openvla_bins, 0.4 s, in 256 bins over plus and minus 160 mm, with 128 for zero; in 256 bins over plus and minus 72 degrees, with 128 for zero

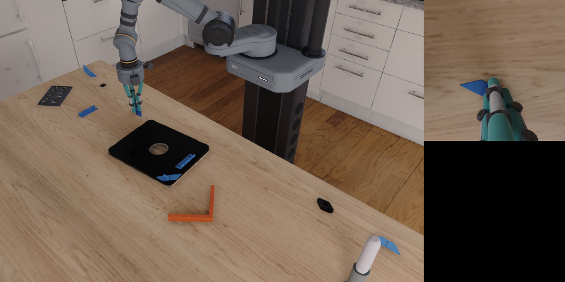R -310 -136 1533, 0 77 64, -100 -5 6, 11. Base. Camera 1651, 0 -77 -64

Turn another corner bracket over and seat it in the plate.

128 126 127 128 128 128 15 128 128 128
